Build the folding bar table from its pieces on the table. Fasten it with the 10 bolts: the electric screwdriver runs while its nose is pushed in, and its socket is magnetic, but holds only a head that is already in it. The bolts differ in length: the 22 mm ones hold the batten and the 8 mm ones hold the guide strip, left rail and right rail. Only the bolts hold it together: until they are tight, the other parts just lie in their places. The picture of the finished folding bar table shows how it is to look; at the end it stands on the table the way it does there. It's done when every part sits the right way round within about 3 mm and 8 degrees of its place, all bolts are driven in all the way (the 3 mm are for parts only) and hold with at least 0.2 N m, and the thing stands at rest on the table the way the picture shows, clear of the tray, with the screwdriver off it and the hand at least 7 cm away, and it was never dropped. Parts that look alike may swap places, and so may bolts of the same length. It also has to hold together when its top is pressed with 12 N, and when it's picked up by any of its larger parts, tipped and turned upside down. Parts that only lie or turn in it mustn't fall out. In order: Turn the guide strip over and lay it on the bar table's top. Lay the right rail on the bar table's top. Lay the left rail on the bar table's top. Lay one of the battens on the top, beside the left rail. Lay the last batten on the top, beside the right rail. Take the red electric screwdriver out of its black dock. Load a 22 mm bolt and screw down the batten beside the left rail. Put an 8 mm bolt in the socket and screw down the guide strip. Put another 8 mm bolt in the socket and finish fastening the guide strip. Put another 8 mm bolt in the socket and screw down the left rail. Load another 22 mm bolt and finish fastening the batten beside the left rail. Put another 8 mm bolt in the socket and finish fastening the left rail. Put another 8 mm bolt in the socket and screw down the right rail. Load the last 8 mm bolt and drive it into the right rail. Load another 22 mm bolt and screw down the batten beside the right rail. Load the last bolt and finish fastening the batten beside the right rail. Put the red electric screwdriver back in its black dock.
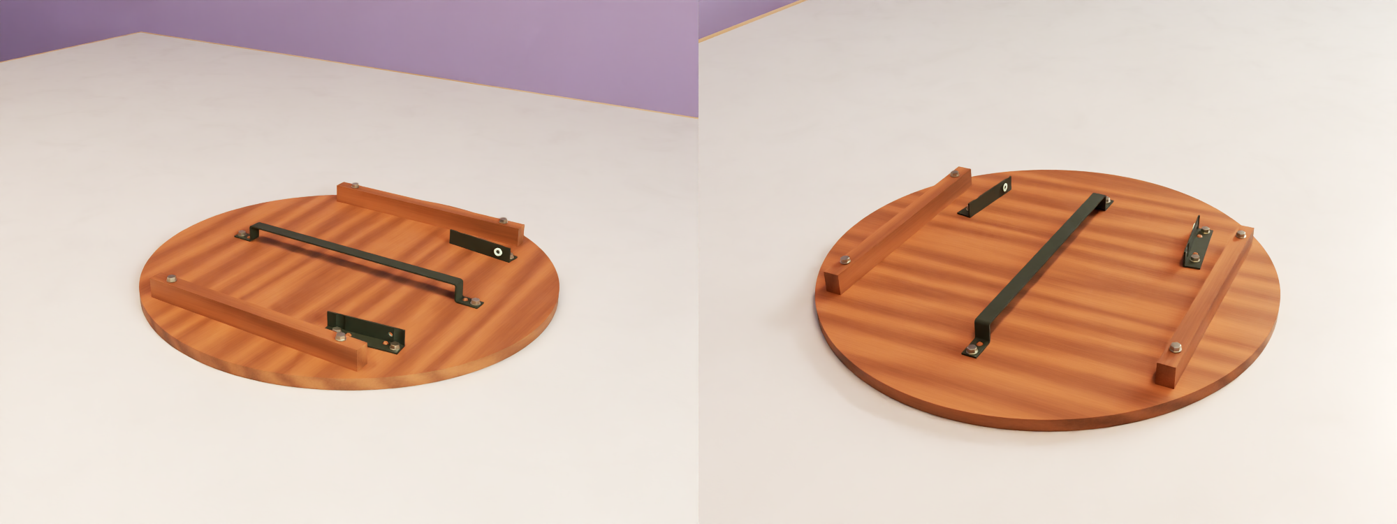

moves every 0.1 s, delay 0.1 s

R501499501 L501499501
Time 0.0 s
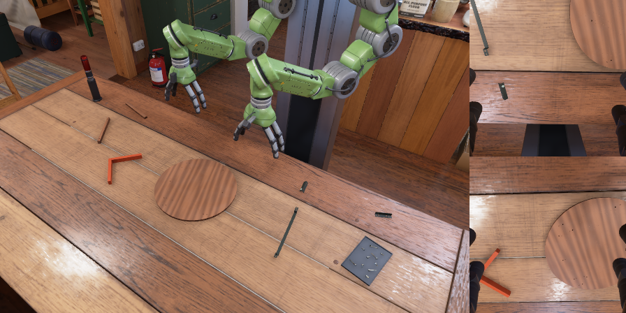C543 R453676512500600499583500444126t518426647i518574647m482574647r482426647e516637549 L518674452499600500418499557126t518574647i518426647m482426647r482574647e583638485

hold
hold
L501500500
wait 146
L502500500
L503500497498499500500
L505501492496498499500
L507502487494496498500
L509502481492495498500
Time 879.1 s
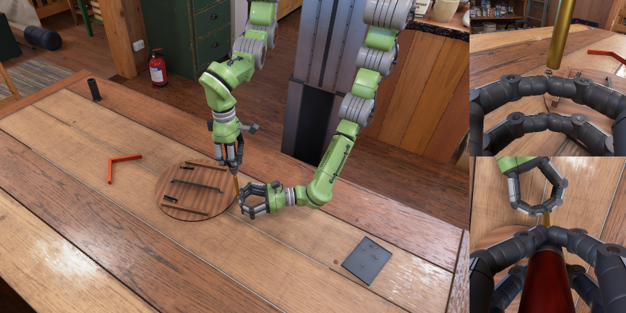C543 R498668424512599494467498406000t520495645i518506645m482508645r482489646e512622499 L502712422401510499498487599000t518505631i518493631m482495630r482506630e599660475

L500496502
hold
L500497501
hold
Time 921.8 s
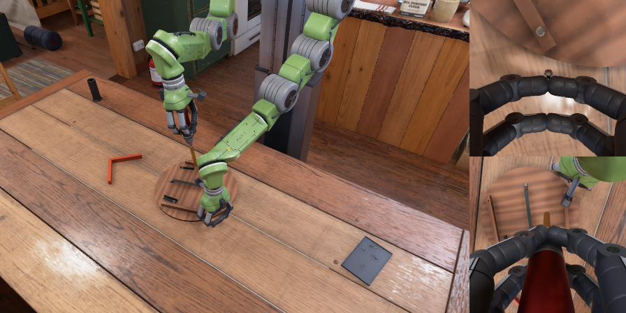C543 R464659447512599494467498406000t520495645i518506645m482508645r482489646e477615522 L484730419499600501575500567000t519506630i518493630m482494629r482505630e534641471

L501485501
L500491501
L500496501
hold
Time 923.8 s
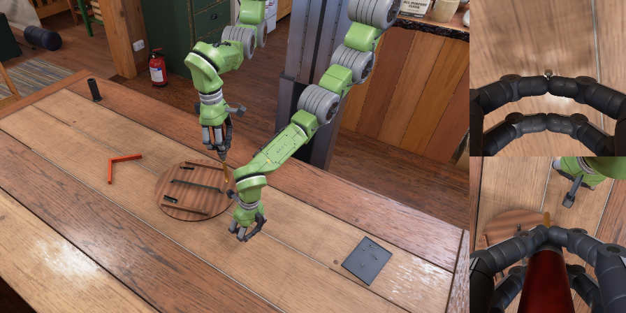C543 R492659428512599494467498406000t520495645i518506645m482508645r482489646e502615505 L512725400499600502575499567000t519506630i518493630m482494629r482505630e560640454

B500521500
hold
hold
hold
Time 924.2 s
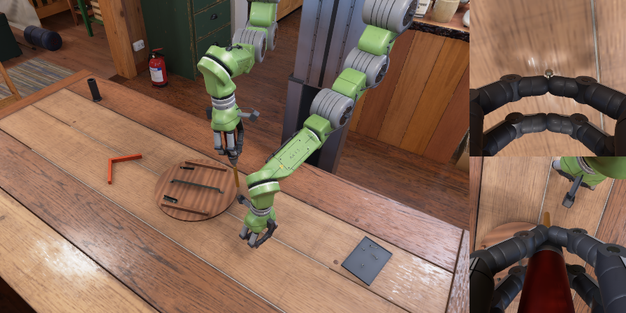C543 R498659424512599494467498406000t520495645i518506645m482508645r482489646e510615499 L517725396499600502575499567000t519506630i518493630m482494629r482505630e568640449

hold
hold
R504498499
hold
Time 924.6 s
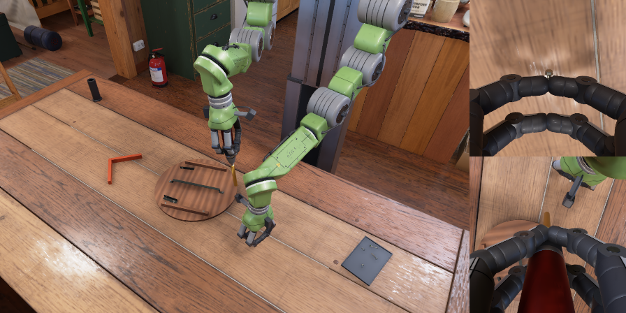C543 R497659425512599494467498406000t520495645i518506645m482508645r482489646e510615499 L517725396499600502575499567000t519506630i518493630m482494629r482505630e568640449

hold
hold
hold
hold
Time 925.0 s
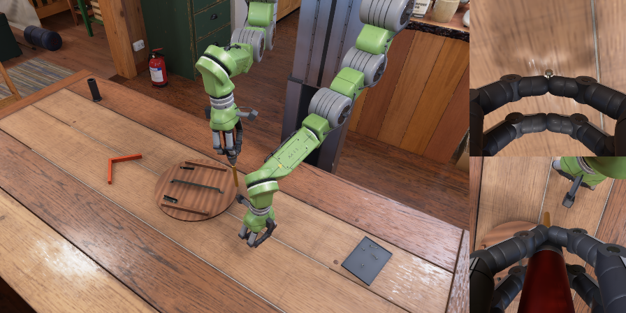C543 R497659425512599494467498406000t520495645i518506645m482508645r482489646e510615499 L517725396499600502575499567000t519506630i518493630m482494629r482505630e568640449

hold
hold
hold
hold
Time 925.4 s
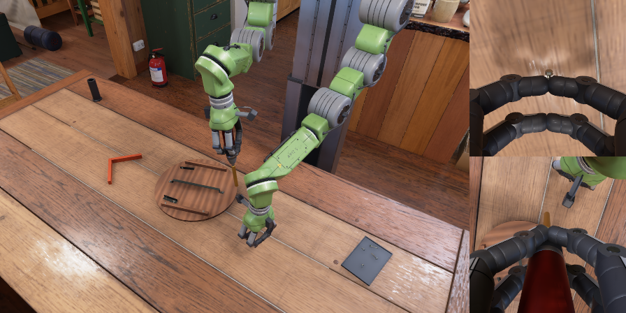C543 R497659425512599494467498406000t520495645i518506645m482508645r482489646e510615499 L517725396499600502575499567000t519506630i518493630m482494629r482505630e568640449

hold
hold
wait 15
R502499501 L501498501
R503499500 L501496501501499501500
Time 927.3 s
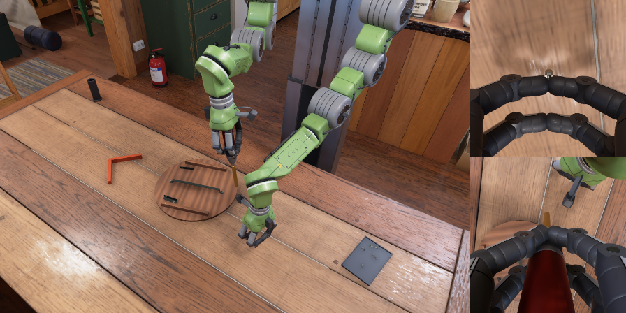C543 R497659425512599494467498406000t520495645i518506645m482508645r482489646e510615499 L517725396499600502575499567000t519506630i518493630m482494629r482505630e568640449

R505500498 L503494502503497504500
R507501496 L504492502506495507500
R511503495 L507492503509492511500
R513504493 L508491503513490515500
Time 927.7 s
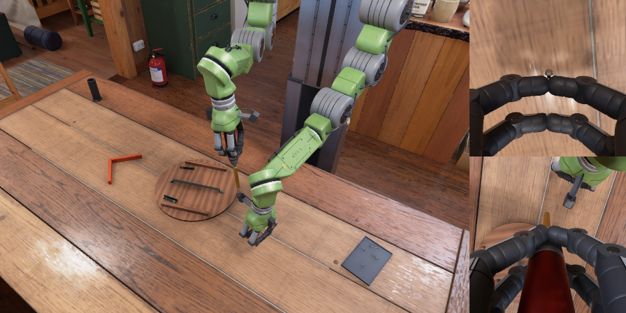C543 R499659423512599494467498406000t520495645i518506645m482508645r482489646e511616498 L517723397492599508571500570000t519506630i518494630m482494629r482505630e572640449

R515504491 L510493504515487519500
R517504490499500500500 L511493504516485523500
R517504491 L512495505516484525500
R517504491 L512496506515484527500
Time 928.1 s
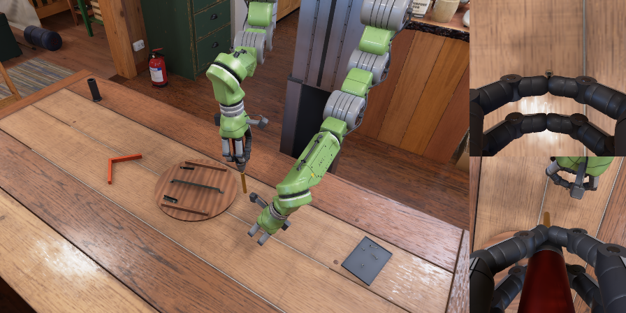C543 R504662419512599494467498406000t520495645i518506645m482508645r482489646e513616496 L520720398467592521558502581000t519507630i518494630m482494629r482505630e580642449

R515504491 L511496506513484528500t500495496i500506497m500507496r500493496
R515505491 L512497507512484529500
R515505491 L511497507510484529500t500495497
R515504491 L511497507508484530500
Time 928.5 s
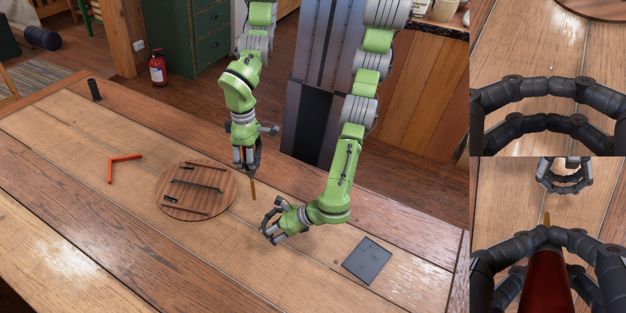C543 R512664414512599494467498406000t520495645i518506645m482508645r482489646e515617492 L524718400426563524534504594000t519505629i518495629m482494629r482505630e594649455

R515504491499500499500 L510497507506484529500
R515504492 L508496508504485528500
R514503493 L506495507503487524500
R511503494499501500500 L505496506502489519500
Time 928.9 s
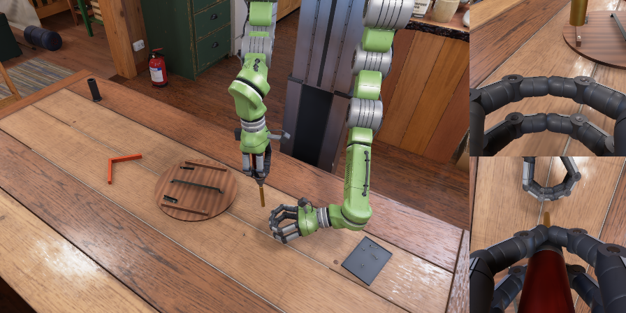C543 R518667411513599494467498406000t520495645i518506645m482508645r482489646e517617490 L527716402406532511514506599000t519505629i518495629m482494629r482505630e599654460

R508502495 L504496504501493513500
R505501498 L502496504500496507500
R503500500 L500496503500498504500
hold
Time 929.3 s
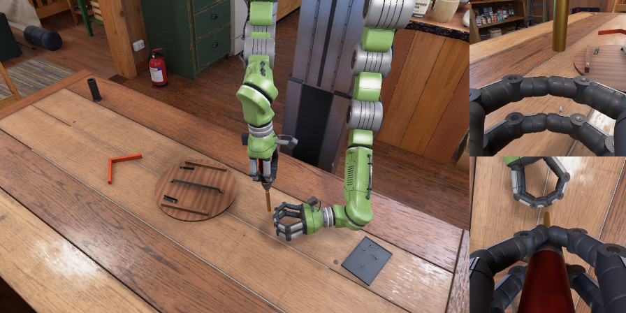C543 R522668408513599493466498406000t520495645i518506645m482508645r482489646e519617488 L529714403401512500501505600000t519505629i518495629m482494629r482505630e600657463

hold
L500499501
hold
hold
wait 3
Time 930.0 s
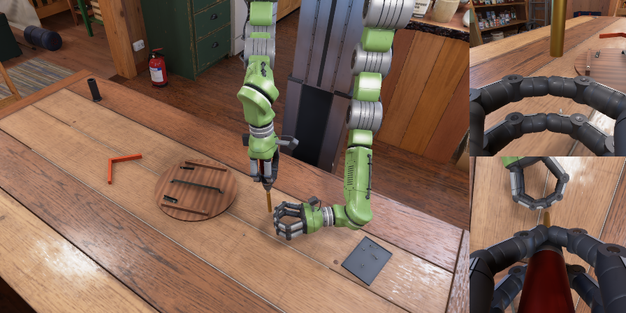C543 R522668408513599493466497406000t520495645i518506645m482508645r482489646e519617488 L529713403401511500501505600000t519505629i518495629m482494629r482505630e600657463

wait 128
R499498502
R495499503
R490499506
R481501510500500501500
R472502514501500502500e490508507
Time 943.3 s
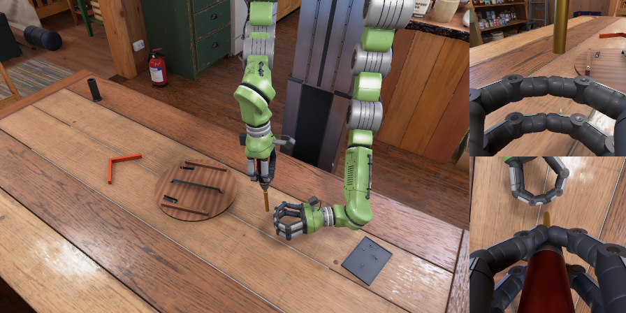C543 R518669409512599493466497406000t520495645i518506645m482508645r482489646e517618489 L529713403401511500501505600000t519505629i518495629m482494629r482505630e600657463

R463503519501500502500
R455504522501500502500
R451504523501500503500
R450504523502500503500
